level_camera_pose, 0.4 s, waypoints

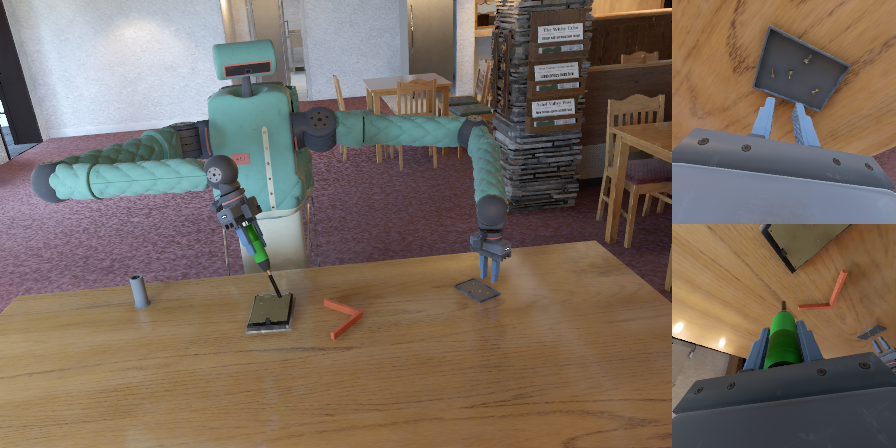R -249 570 1262, 34 92 -21, 46 4 89, 35. L 388 787 1415, -1 100 0, -61 0 80, 26. Base. Camera 828, -3 38 92, 100 8 0
R438643565534592479546504589035 L597697604499600500439500580026 B500500500

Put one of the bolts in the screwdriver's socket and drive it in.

R437642565534592479546504589000 L598698604500600500435500576016
